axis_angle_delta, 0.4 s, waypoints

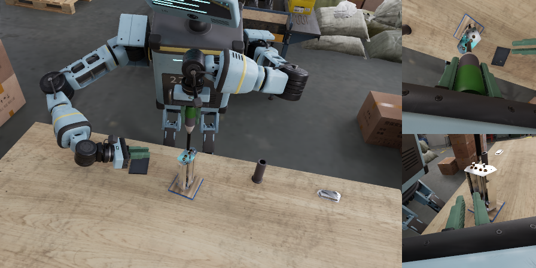R 408 -161 195, -33 91 -25, 94 34 0, 16. L 395 -7 356, 0 0 -100, -3 -100 0, 36. Base. Camera 1179 -15 1007, -74 5 -67, -1 100 8

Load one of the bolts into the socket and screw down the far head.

right position: 0.0 0.0 0.0
left position: 0.1 0.7 -0.1; rotation: 0.93 0.36 -0.03 0.1; gripper: 2.7
